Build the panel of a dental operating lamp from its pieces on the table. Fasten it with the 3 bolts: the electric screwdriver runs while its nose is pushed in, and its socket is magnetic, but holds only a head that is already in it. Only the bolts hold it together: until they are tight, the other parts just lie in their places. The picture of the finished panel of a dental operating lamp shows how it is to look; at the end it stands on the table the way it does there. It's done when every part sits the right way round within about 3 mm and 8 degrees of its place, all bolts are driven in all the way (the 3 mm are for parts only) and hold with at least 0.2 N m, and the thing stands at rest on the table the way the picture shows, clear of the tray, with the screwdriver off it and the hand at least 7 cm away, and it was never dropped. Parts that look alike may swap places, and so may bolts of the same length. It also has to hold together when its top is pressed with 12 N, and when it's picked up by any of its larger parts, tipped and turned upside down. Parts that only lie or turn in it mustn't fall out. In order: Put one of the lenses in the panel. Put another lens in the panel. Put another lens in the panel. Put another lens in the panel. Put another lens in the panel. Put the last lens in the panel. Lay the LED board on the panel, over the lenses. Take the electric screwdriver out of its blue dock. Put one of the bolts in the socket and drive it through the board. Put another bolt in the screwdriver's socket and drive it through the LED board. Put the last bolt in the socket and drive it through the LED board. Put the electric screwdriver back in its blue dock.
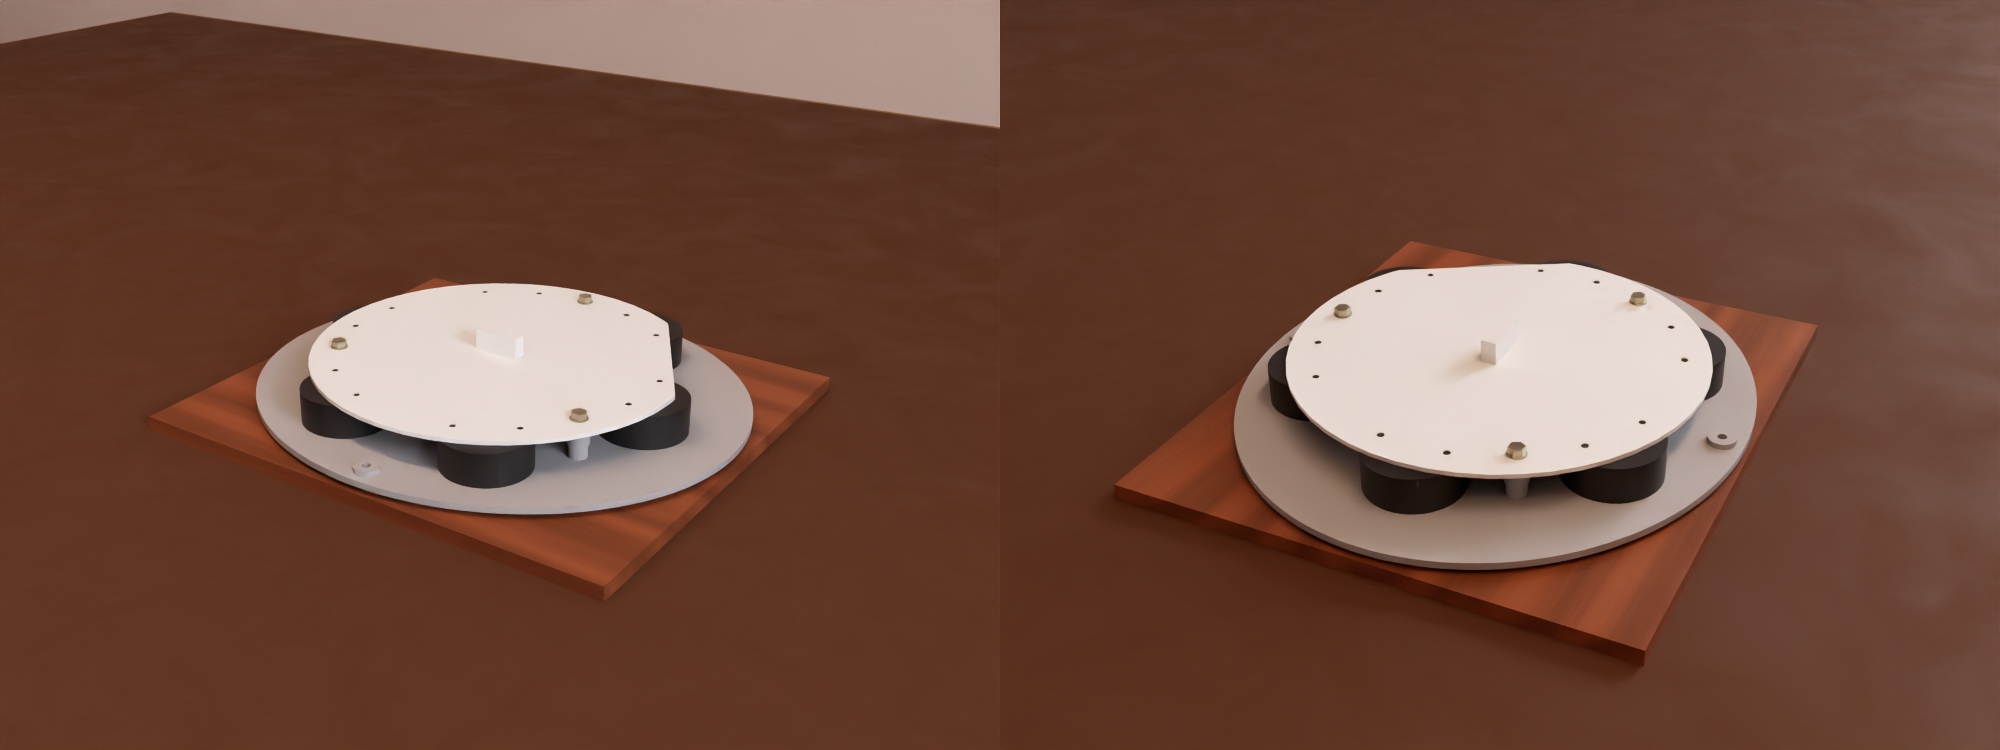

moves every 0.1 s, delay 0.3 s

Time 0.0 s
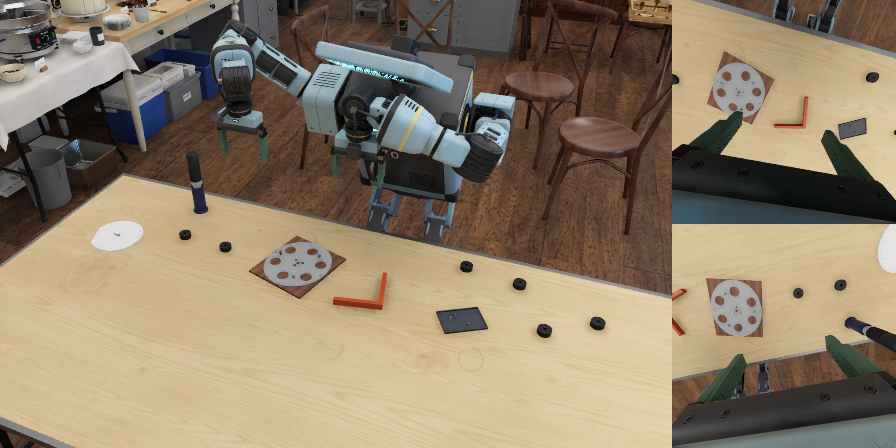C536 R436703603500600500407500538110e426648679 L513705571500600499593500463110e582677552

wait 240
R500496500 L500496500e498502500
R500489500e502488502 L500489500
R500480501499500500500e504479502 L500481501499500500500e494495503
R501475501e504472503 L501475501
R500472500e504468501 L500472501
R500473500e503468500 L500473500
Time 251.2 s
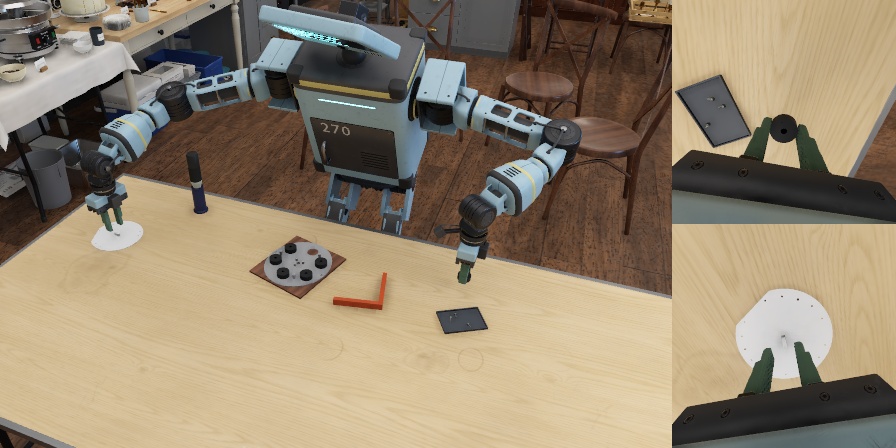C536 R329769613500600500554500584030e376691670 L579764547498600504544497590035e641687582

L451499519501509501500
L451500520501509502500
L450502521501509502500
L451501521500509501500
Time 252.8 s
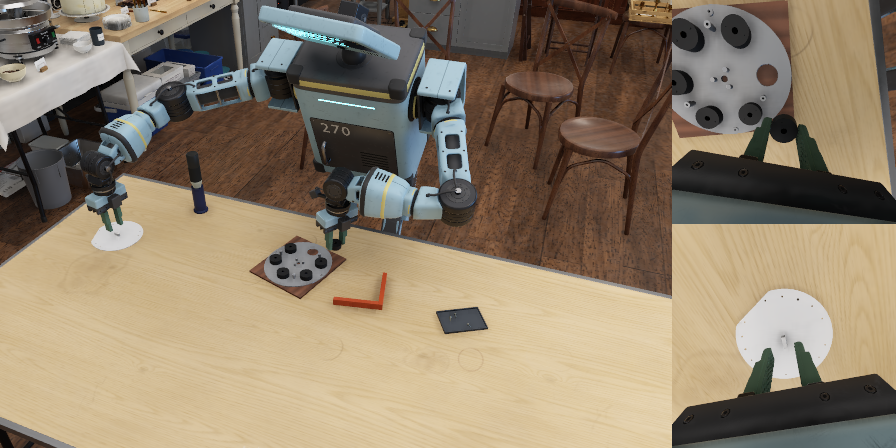C536 R329769613500600500554499584030e376691670 L493764583495600509584499554035e567711555

L487512505500502501500
L493509503
L498504501
hold
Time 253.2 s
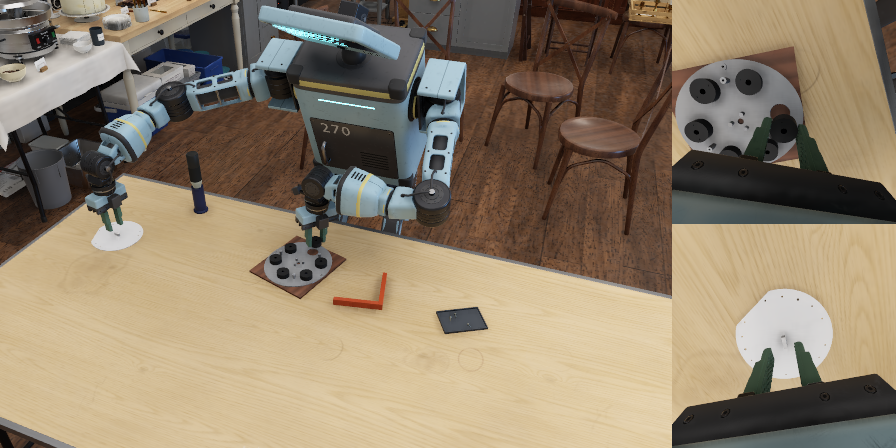C536 R329769613500600500554499584030e376691670 L483767588495599509588500547035e558713557

hold
L500500500
hold
hold
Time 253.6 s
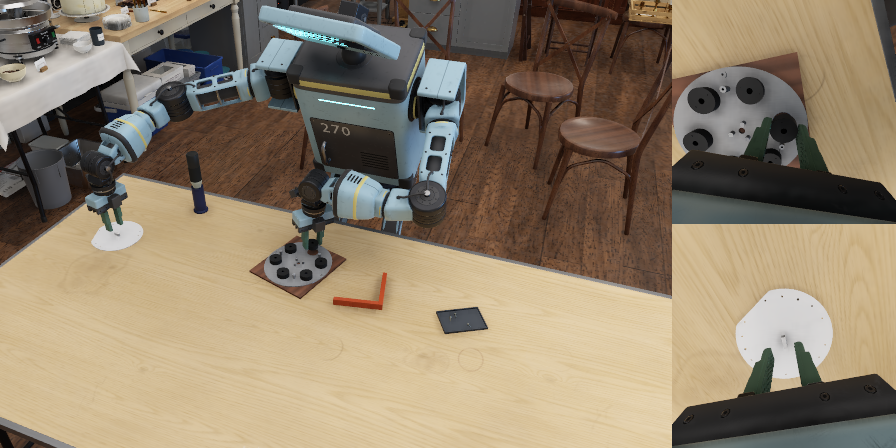C536 R329769613500600500554499584030e376691670 L481769589495599509589500546035e557714558

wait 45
L500501500
L500506499
L501509499
L500509500
L500507500
L499505501
L500504500
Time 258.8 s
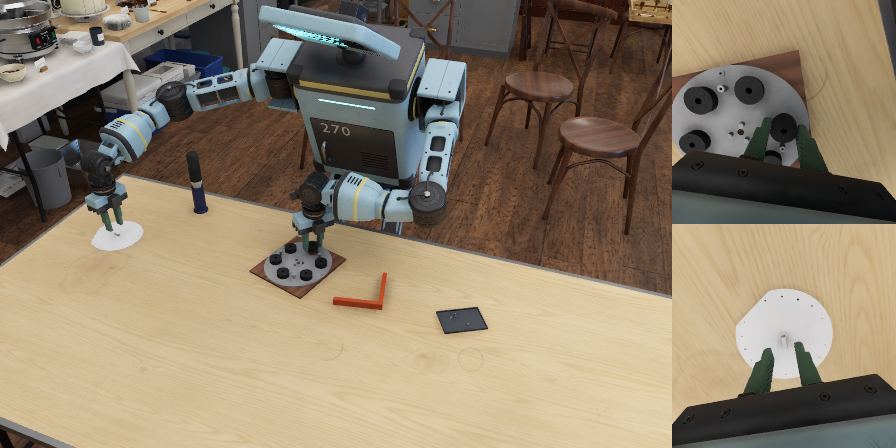C536 R329769613500600500554499584030e376691670 L481772588495599509588501547035e557715558

hold
L501502498
L501502498499500499500
L501502498498500498500
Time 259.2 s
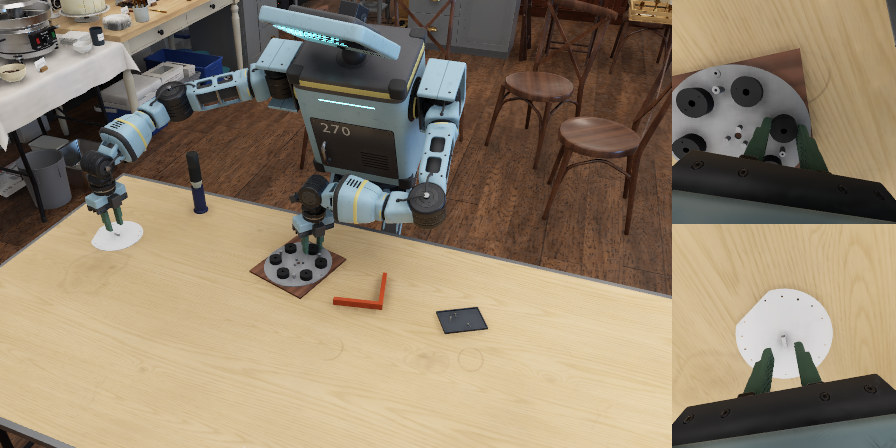C536 R329769613500600500554499584030e376691670 L481774589495599509589501547035e557716559

L500503498496500498500
L500503498495500497500
L500503499495499497500
L500503499495499498500
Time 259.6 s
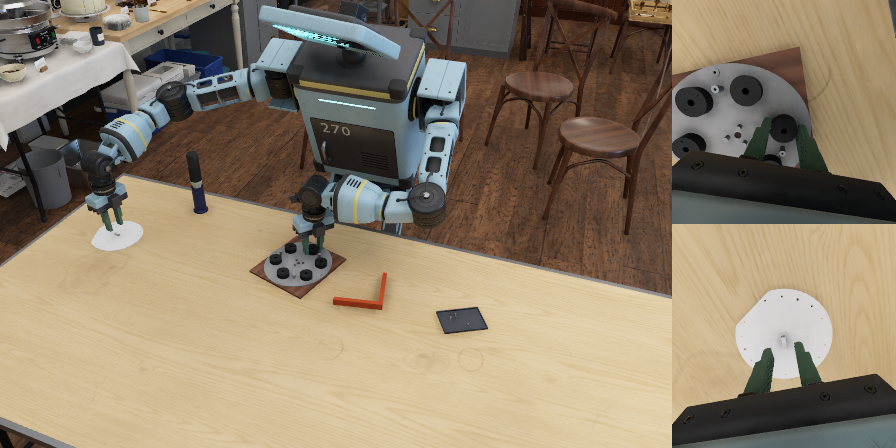C536 R329769613500600500554499584030e376691670 L481774588496600508589500546035e557716559

L500503500497500499500
hold
hold
hold
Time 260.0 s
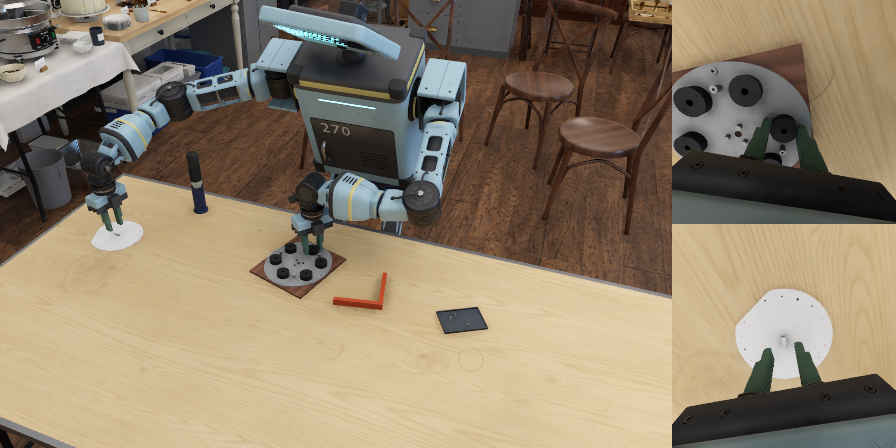C536 R329769613500600500554499584030e376691670 L481774588500600500588501547035e553715560

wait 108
R500500500500500500493 L500502500500500500514
R500504500 L500502500500500500510
R500510500500500500489
R500515501
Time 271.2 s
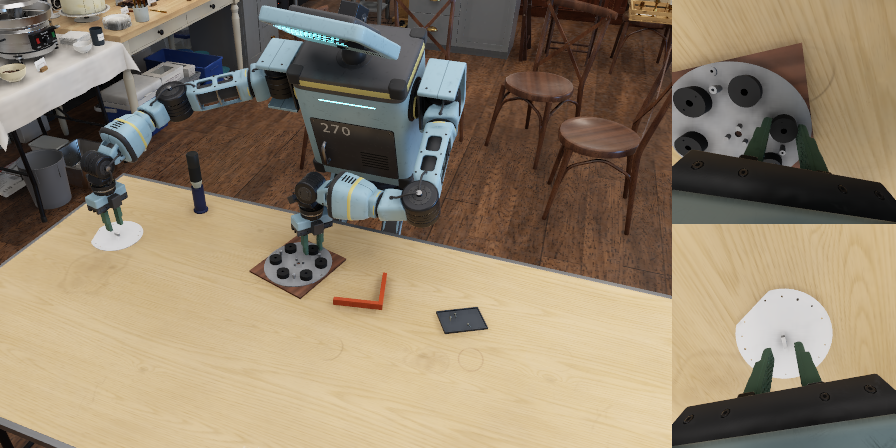C536 R329769613500600500554499584030e376691670 L481774588500600500588500547036e553715560

R500517501 L500499500
R500513500 L500496500
R500506500500500500482 L500492500
R500502500 L500487499
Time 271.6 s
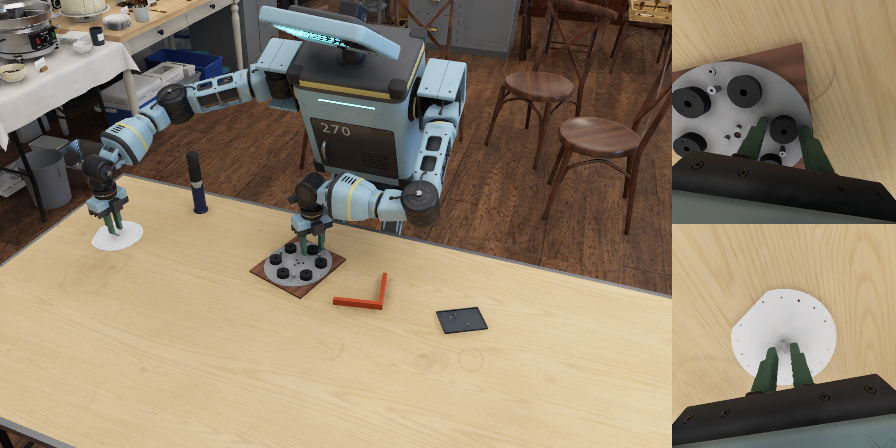C536 R329774614501600500554499584018e376693669 L481775588500600500589500547045e553715560

R500501500 L500482499
L500482500
L500486500
L500492499
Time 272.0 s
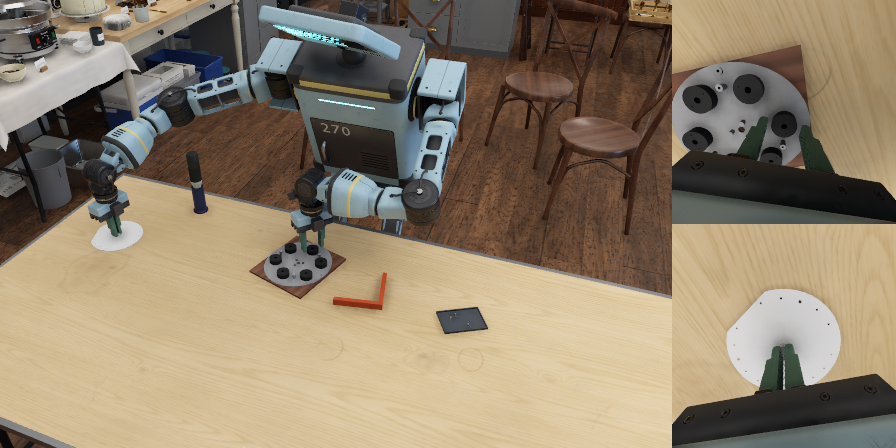C536 R329776614501600500554499584005e377695668 L481770588500600500588500547045e553713559

hold
hold
L499500501
hold
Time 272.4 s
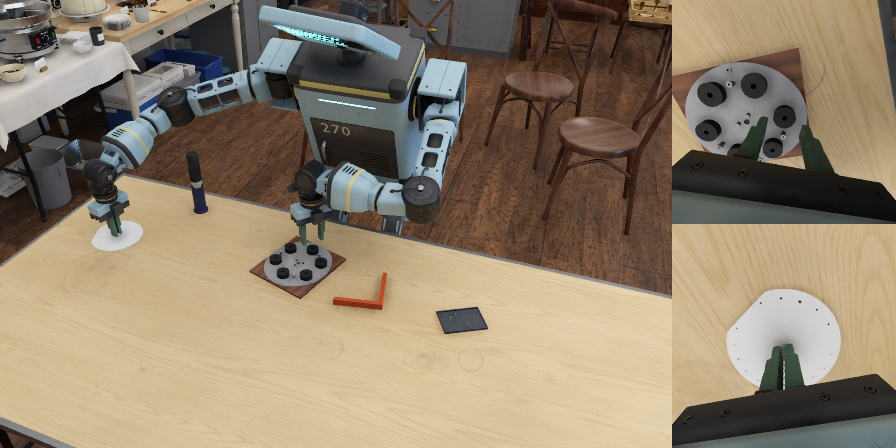C536 R329776614501600500554499584005e377695668 L481765588500600500588500547045e552710558

L500500500
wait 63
R500496500500501500500 L503500498500498500500
R501490500 L509500494500494500496
R505478499500503500500 L520500488500488500500
R512468498500506500500 L530500481500482500496
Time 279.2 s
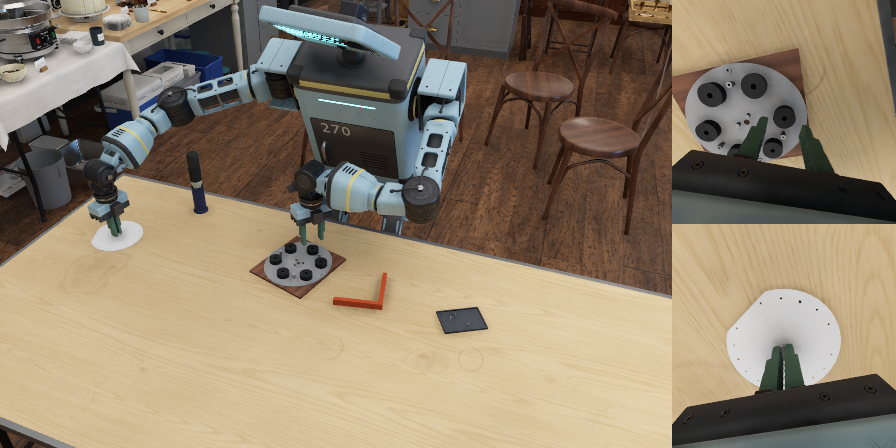C536 R329776614501600500554499584005e377695668 L481765588500600500588500547045e552710558

R526472494500511500500 L538500477500477500500
R539485490500515500500 L543500476500475500496
R546495488500516500500 L545500475500475500500
R549498487500516499500 L546499474500474500496
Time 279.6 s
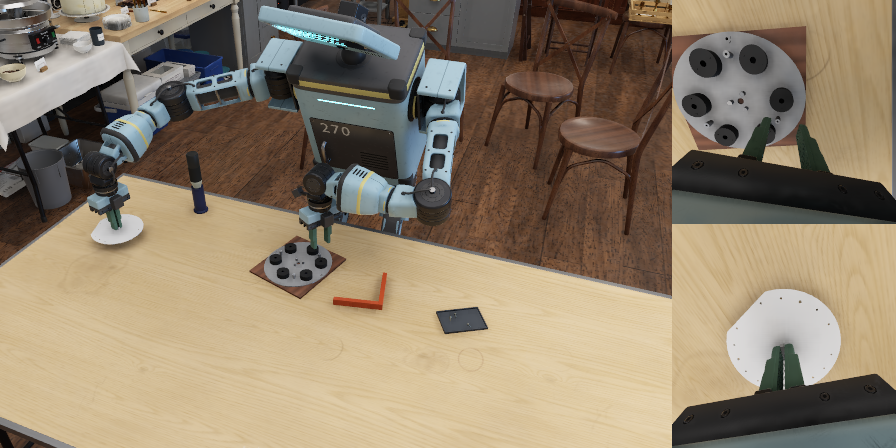C536 R332767613500600500558500581005e376690673 L489765583500600500579500561037e562711556

R549500487500516499500 L545499474500474500500
R549499486500516499500 L544499473500474500496e548489507
R549499487500516499500 L543499473500474499500
R549500489500516500500e500500493 L543500472500475499500
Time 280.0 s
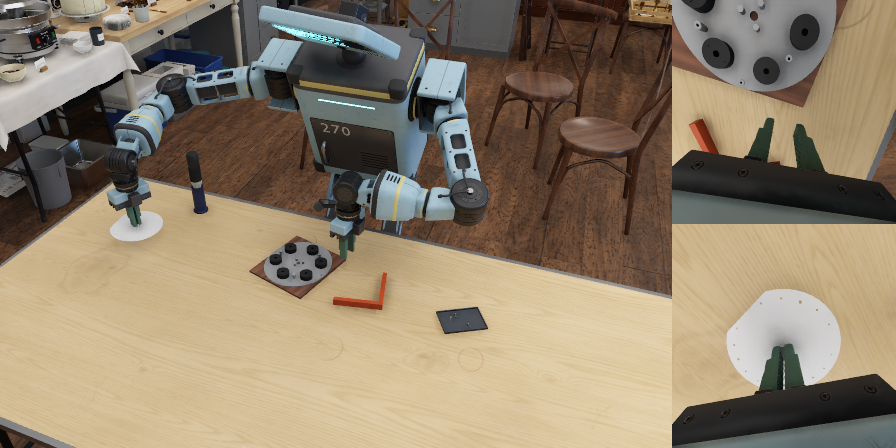C536 R351763608500600500575500566005e375688678 L509765571499600500550501587029e585710555

R550501490500516500500 L543501473500475500500
R550499488500516500500 L543500474500474500495
R549499488500516499500 L543499474500474500500
R549499487500516499500 L545499473500474500500
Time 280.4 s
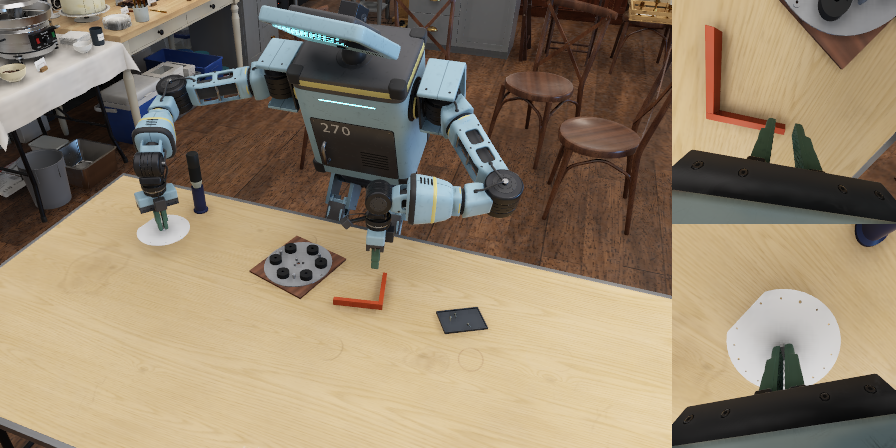C536 R373763602500600500589500545005e375689676 L528764559500600500512500599025e605706559

R549499486500516500500 L544499473500475500500
R549499486500516500500e506506473 L542499473500475500496
R549500487500516500500 L542500472500474500500
R549500488500516500500 L543500473500474500497
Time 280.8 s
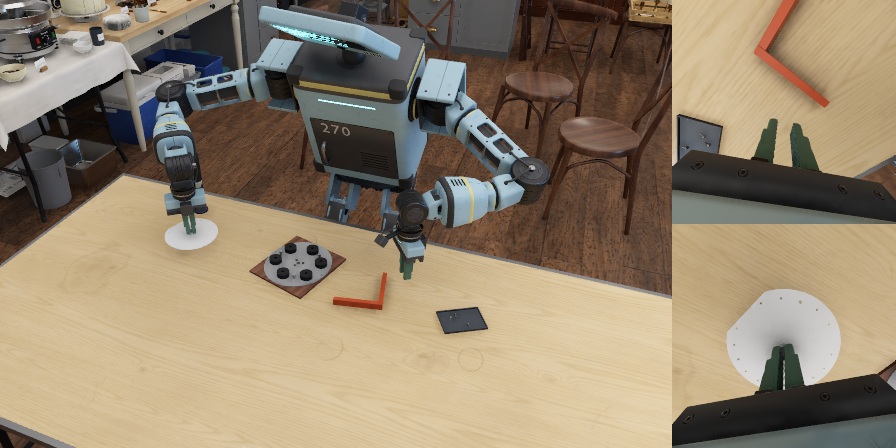C536 R395763596501600500597499523005e376691669 L547764546499600500472500596020e622701566

R549501489500516499500 L542501475500473499500
R548500488500516499500 L540501476500471499500
R549500488500516500500e517509465 L534504480500475500500
R550501488500516500500 L526507485500483500500
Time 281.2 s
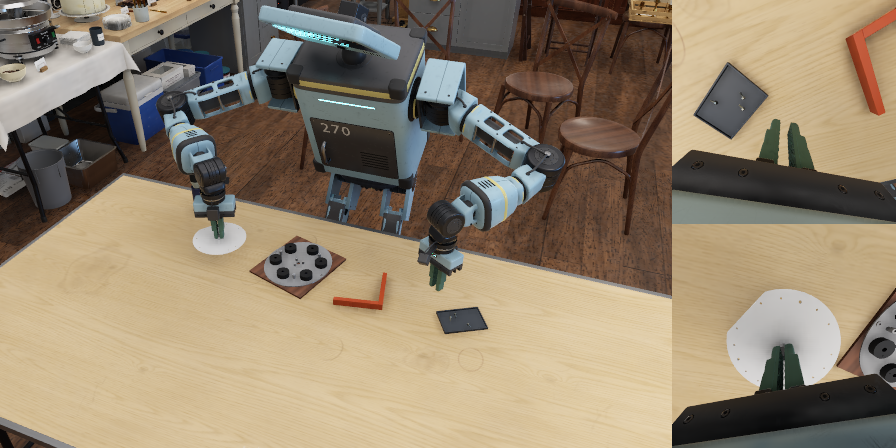C536 R416763590500600500600500498005e379695657 L566764534499600500437499578013e632696573

R550500487500516500500 L515507491499491500500
R550500487500517500500 L505505496499496500500
R549499488500517500500
R548500489500517500500
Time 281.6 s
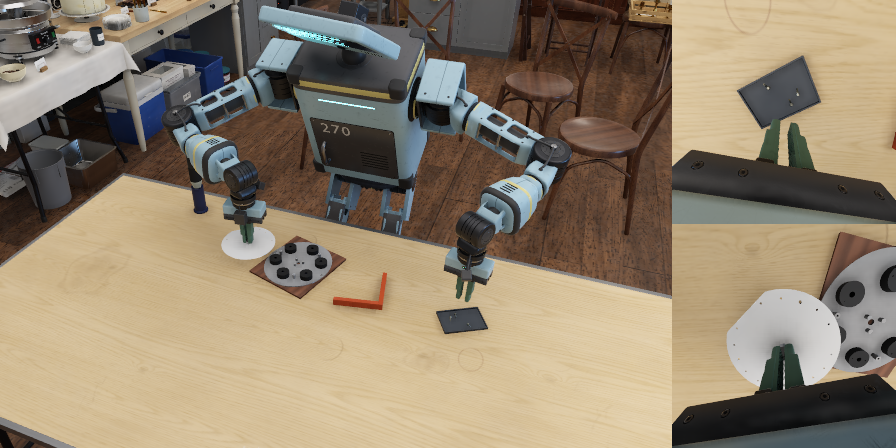C536 R441763584501600500596499471005e389701638 L582766524499600500413499549013e636693577

R541502490500515500500
R532505492499512500500e523506481
R523508494499509499500 L500500500
R516511495
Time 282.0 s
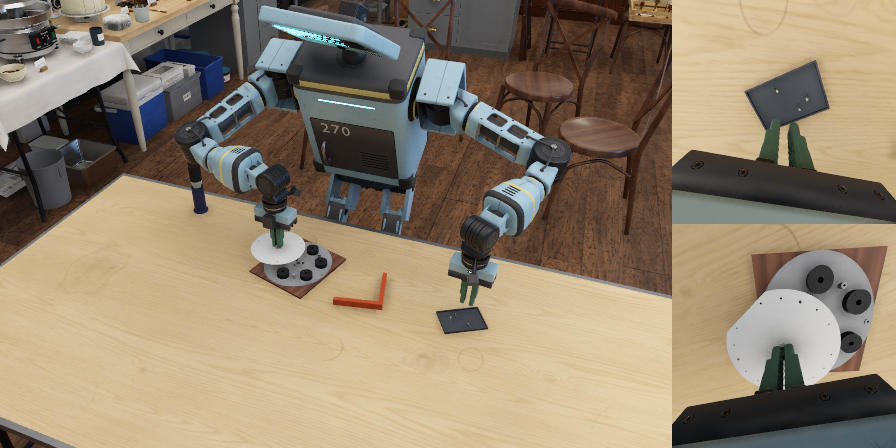C536 R460763579500600500587500450005e399705626 L582767524499600500412500547013e636694577

R509510497500501500500
R503505499
R500502500
hold
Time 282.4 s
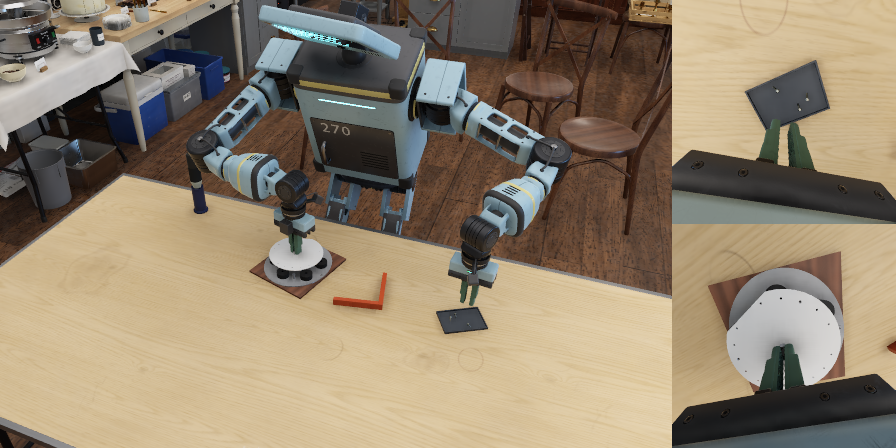C536 R471766575501600500579499439005e407709620 L582767524499600499412500547013e636694577

R500500500500501500500
R500500500
hold
hold
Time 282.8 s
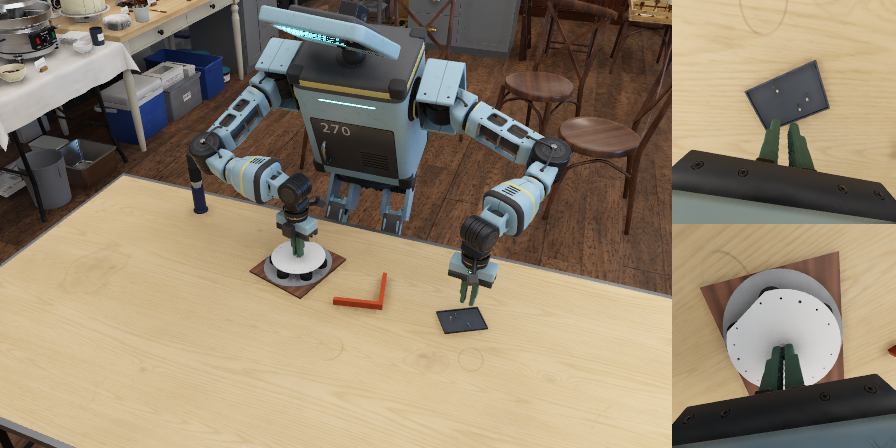C536 R471768575500600500579500439005e408709620 L582767524499600499412500547013e636694577

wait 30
R499503500
R499506500499500500500
R499506499
R500504499
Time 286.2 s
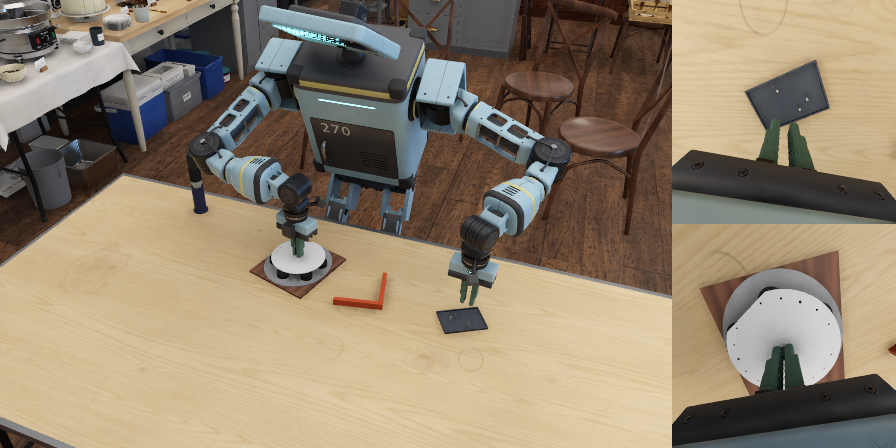C536 R471768575500600500579500438005e408709620 L582767524499600499412500547013e636694577

R500503499
R501502500
R501502501
R502502502
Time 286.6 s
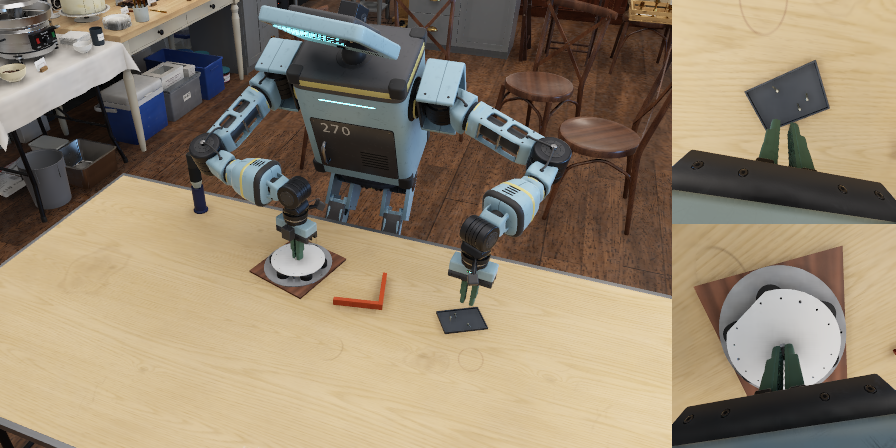C536 R471770575500600499579499438005e408710620 L582767524499600499412500547013e636694577

R500502501
R498502501
R498502499
R500502498
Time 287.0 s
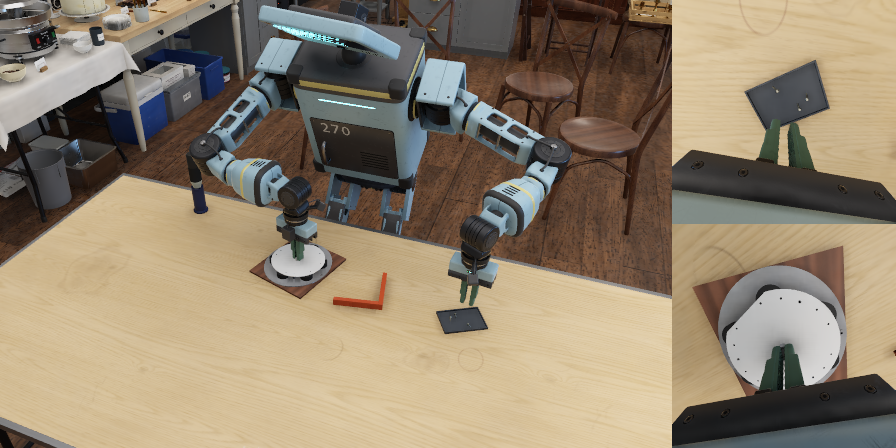C536 R471770575500600499579499438005e408711620 L582767524499600499412500547013e636694577

R501501498
R502501500
R501501501
R500501502
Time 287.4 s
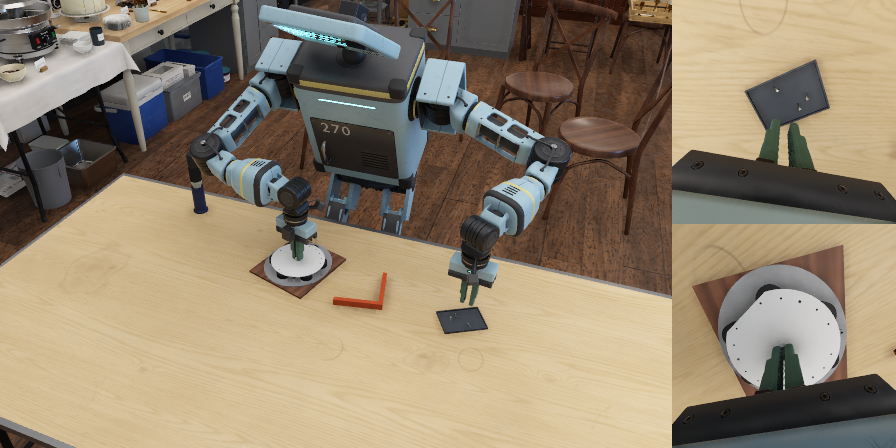C536 R471770575500600499579499438005e409711620 L582767524499600499412500547013e636694577

R498501501
R498501499
R499501498
R501501498
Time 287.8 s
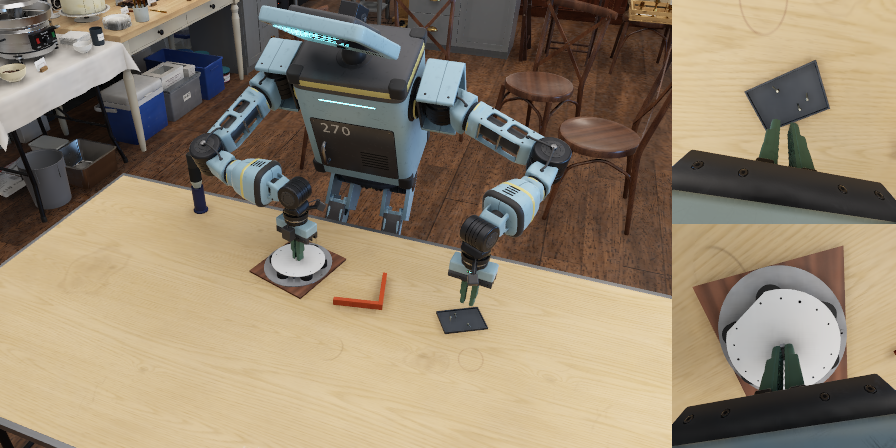C536 R471770575500600499579499438005e408711620 L582767524499600499412500547013e636694577

R502501499
R502502500
R500502501
R499502501
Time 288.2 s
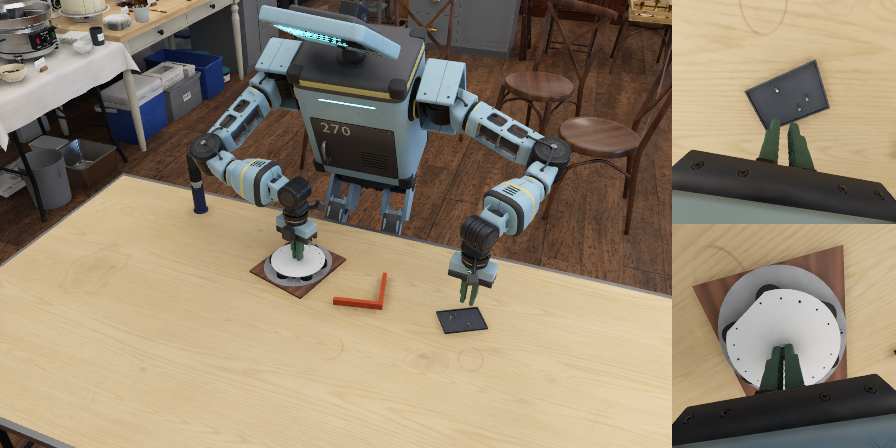C536 R471770575500600499579499438005e408711620 L582767524499600499412500547013e636694577

R499502500
hold
hold
hold
hold
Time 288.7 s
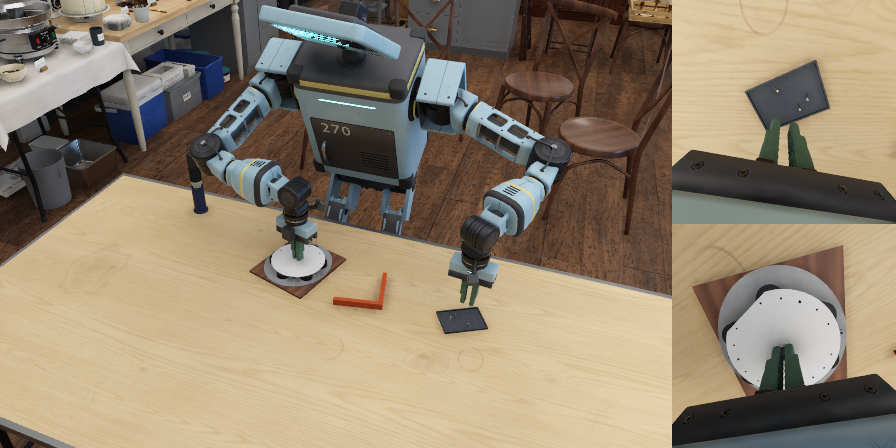C536 R471770575500600499579499438005e408711620 L582767524499600499412500547013e636694577

hold
hold
hold
hold
hold
hold
hold
hold
hold
hold
hold
hold
hold
hold
hold
hold
hold
hold
hold
hold
hold
hold
R500502500
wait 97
R500502500500500500515
hold
hold
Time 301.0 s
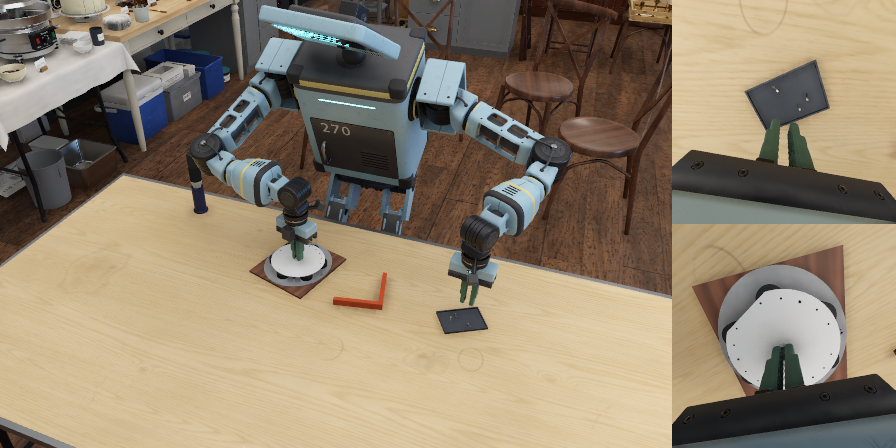C536 R471770575500600499579499438005e408711620 L582767524499600499412500547013e636694577

hold
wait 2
R500498500
R500493500
R499486500500500500505
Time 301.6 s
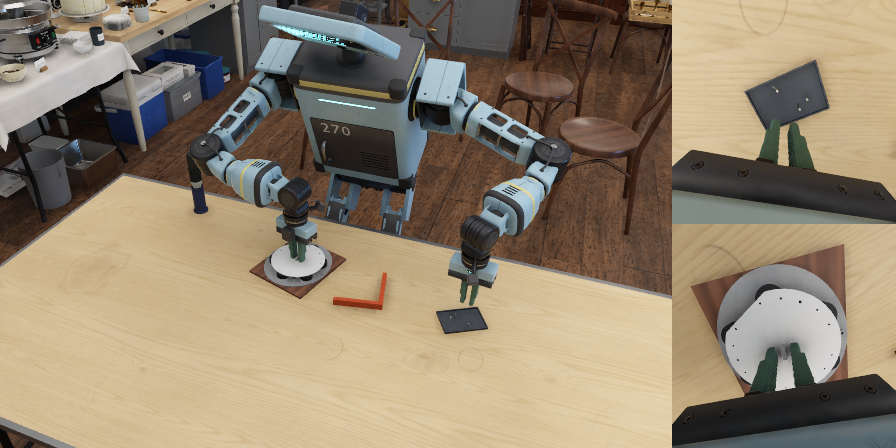C536 R471771575500600499579499438020e408711620 L582767524499600499412500547013e636694577

R497474502500498500500
R493466505500494500503
R480469513500485500500
R466477521501478501505
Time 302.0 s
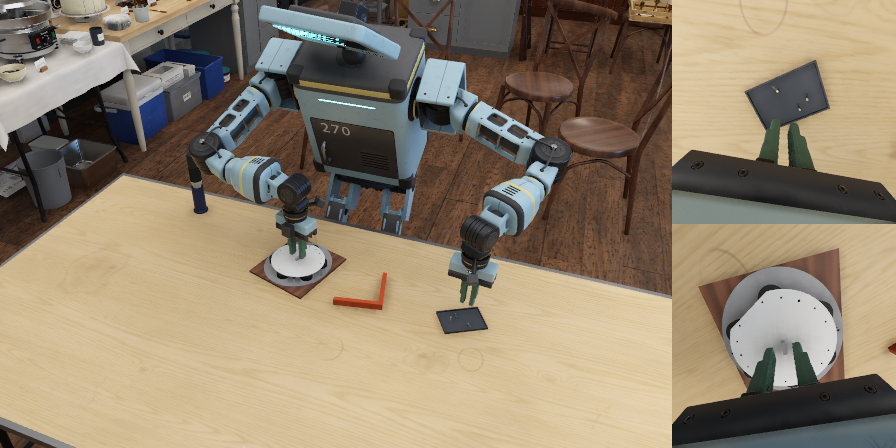C536 R471766575500600499579499439025e408710620 L582767524499600499412500547013e636694577

R459481524501476501500
R458484524501476500506e466481534
R459486525501476500500
R460486527501476500506
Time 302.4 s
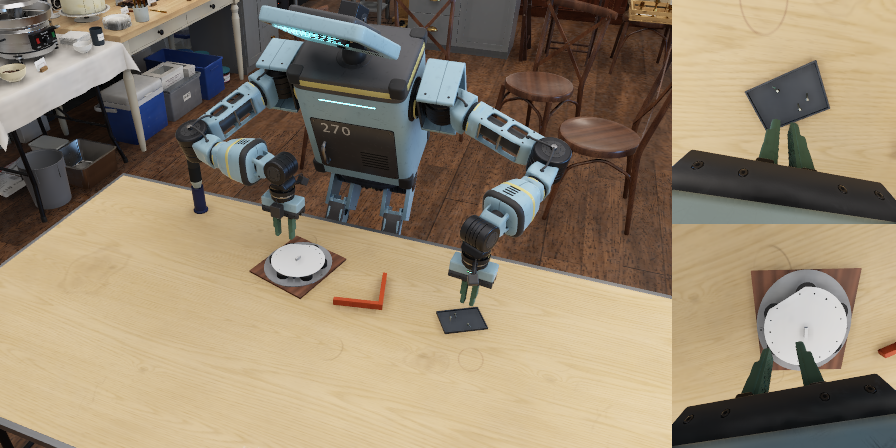C536 R458753583500600499594500465033e395700628 L582767524499600499412500547013e636694577

R460486528500476500500
R459486527500476500505
R459486525501476501500
R459486524501476501507
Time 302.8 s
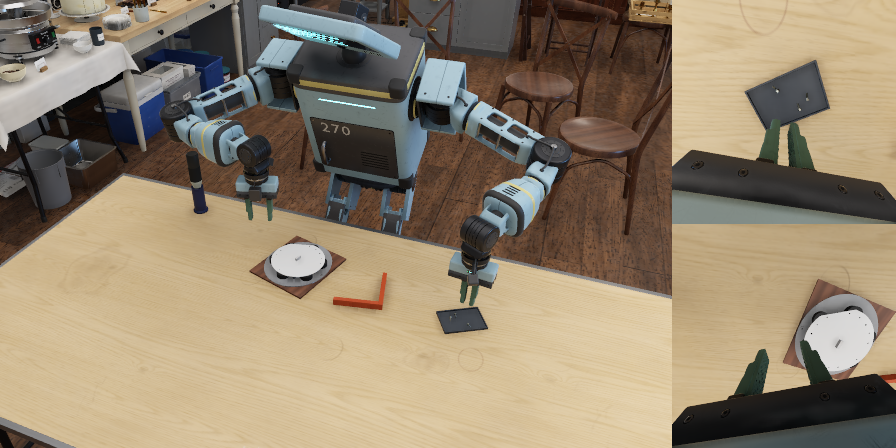C536 R440746595501600499600499501045e382693647 L582767524499600500412500547013e636693577

R460486526501474500500
R461485529501472500507
R463483530500471500500
R467480531500472500504
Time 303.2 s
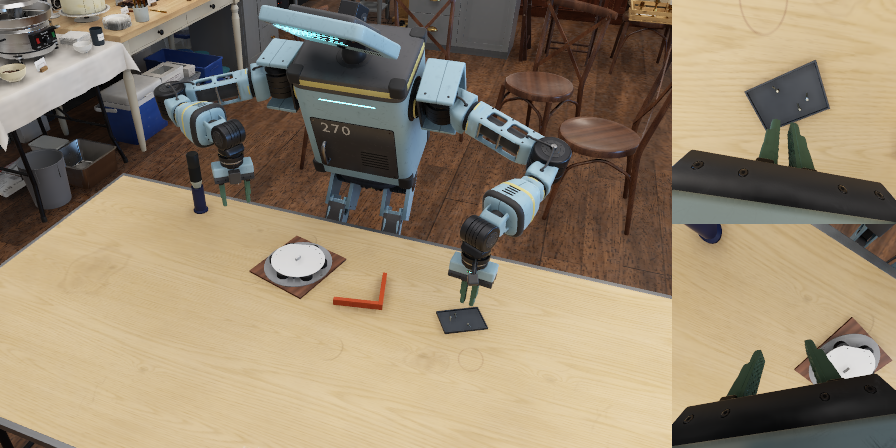C536 R422740607501600500592500538057e375686669 L582767524499600499412500547013e636693577

R476477534501475501500
R484474536501477501500
R484477538501476500500
R478484540501474500500
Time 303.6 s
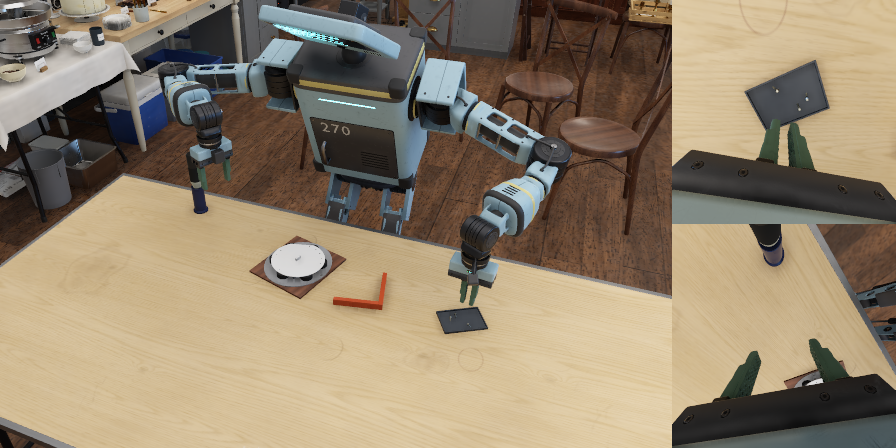C536 R409732619501600499572500569068e375681686 L582767524499600499412500547013e636693577

R471491537500473500500e518493551
R466497533500474500505
R468500527501479500500
R475500522501484500500
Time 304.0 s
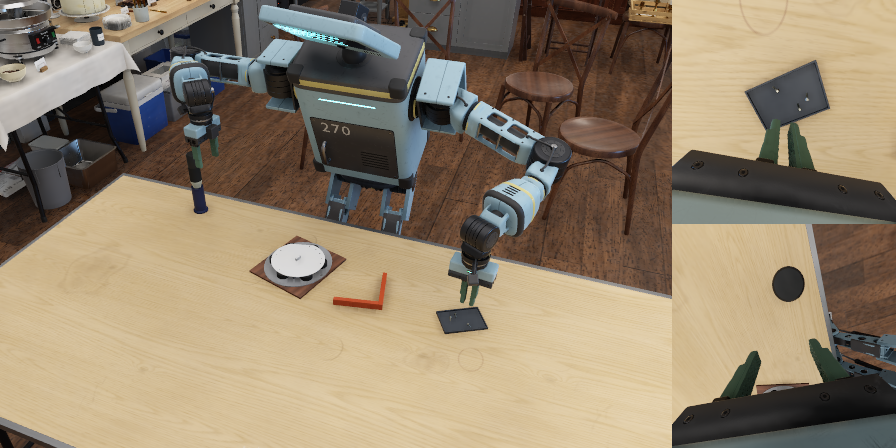C536 R401724637500600500542500591068e380675708 L582767524499600499412500547013e636693577

R485500513501491500497
R493499506500496500500
R497499501
hold
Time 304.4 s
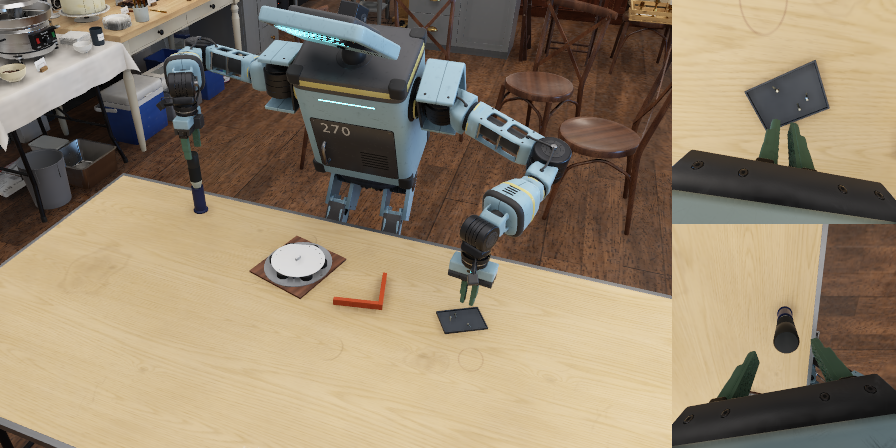C536 R388723648501600500513500599070e388673725 L582767524499600499412500547013e636694577

hold
hold
hold
hold
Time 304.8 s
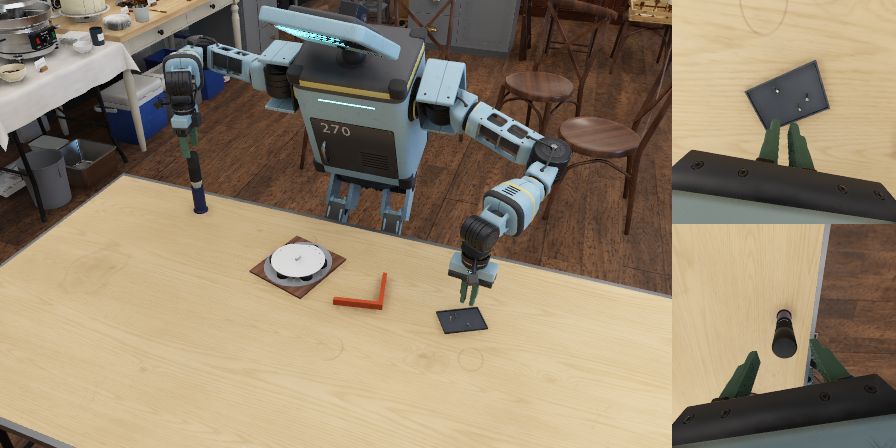C536 R388723649501600500512500599070e389673726 L582767524499600499412500547013e636694577

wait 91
R500501500500500500496
R500503500 L500500500500502500500
R500508501500500500492 L499501499500506500500e498497497
R500515501 L497501498500513500500
R500523501500500500495 L496501497500522500500
R499528501e499503499 L495501497500529500500
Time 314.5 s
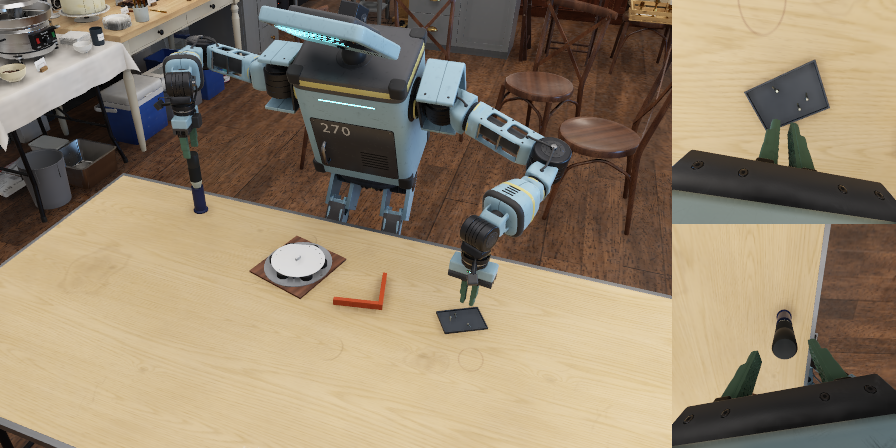C536 R388725649501600500512500599062e389672726 L582767524499600500414500551013e636693576

R499528500500500501496 L494501496500533500503e495502495
R499527499e498500496 L494501495500535500500
R501525501 L495503497500536500496
R500515500 L495498495499536500500
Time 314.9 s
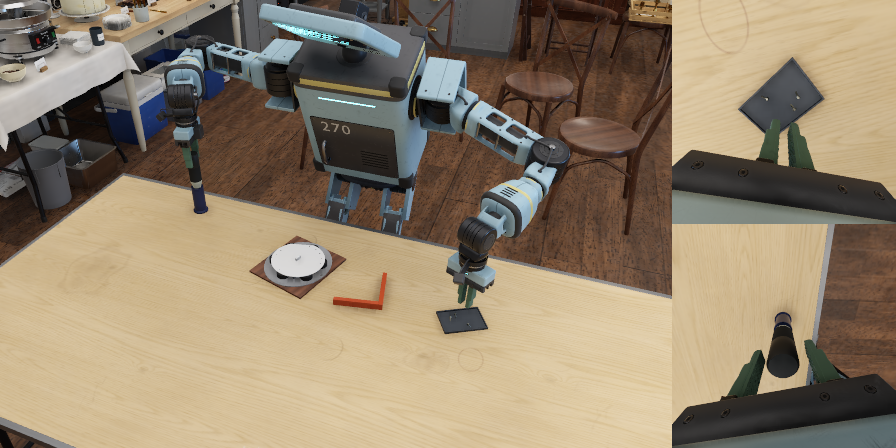C536 R387734649501600500512500599052e389673726 L580767522499600499436500577014e634693575

R500509500 L495502497500536500500
R500503499 L495501495500535500500
R500501499500500500468 L494501495500535500500
L492501495500536500500
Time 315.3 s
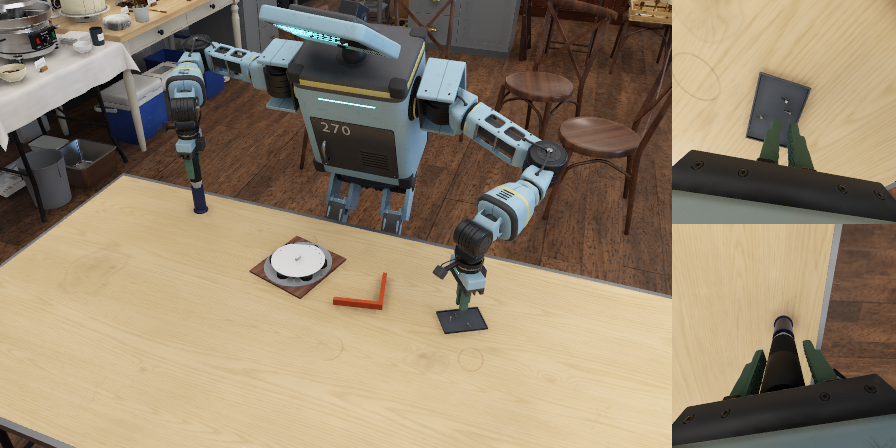C536 R388743649500600500512500599053e388673724 L578768521500600500486500599012e632694573

L493501494500536500500
L493502494500536500503
L494502496500536500500
L495503497500536500500
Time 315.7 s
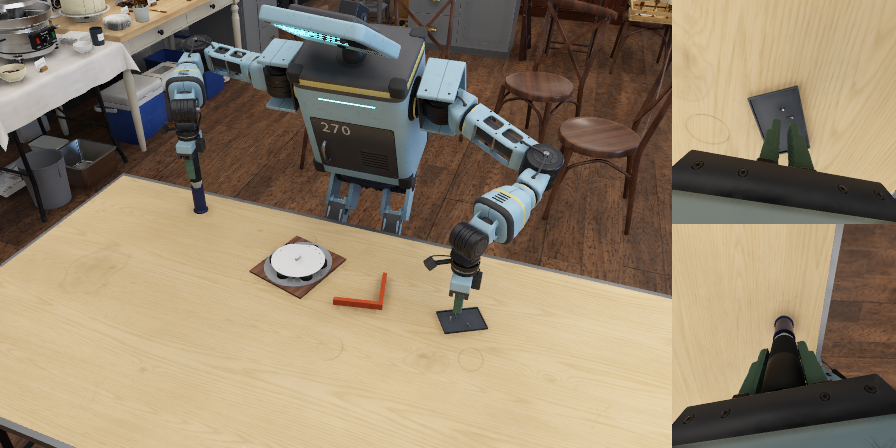C536 R387744649500600500512500599038e388673724 L575769518500600499546500589012e629696570

L495503497500536500495
L496503497500536500500
L497504497500536500500
L498505498500535500500e497498496
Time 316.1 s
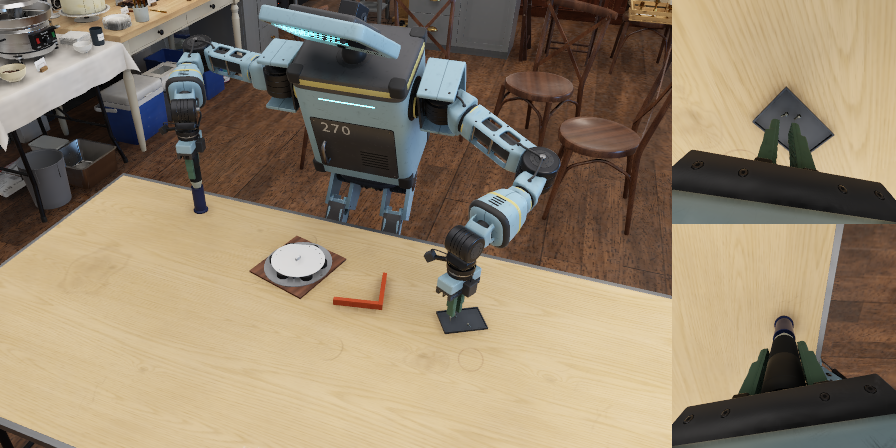C536 R387744649500600500512500599038e388673724 L572770517500600499586500551010e626697569

L498505499500534500500
L499504499500529500500
L499503499500522500500
L500503500500513500500
